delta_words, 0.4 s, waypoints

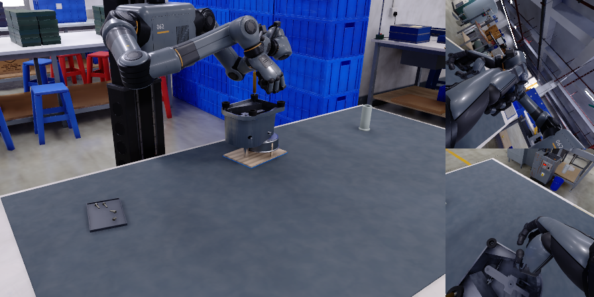R 154 349 1330, 1 89 45, 72 30 -63, 1, tips 17 34 107, 25 59 109, 6 44 75, -13 40 67. L 57 196 1478, -96 -23 -13, -15 4 99, 0, tips 70 -94 79, 24 -33 68, 6 -31 61, -12 -30 56. Base. Camera 613, 0 39 92, 100 0 0

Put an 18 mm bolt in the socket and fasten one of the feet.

R right 0t500500500i501500500m500500500r500500499 L left 1 down 3 away 1 tipaway 0t497499500i500498495m500497498r500499497 B500500500
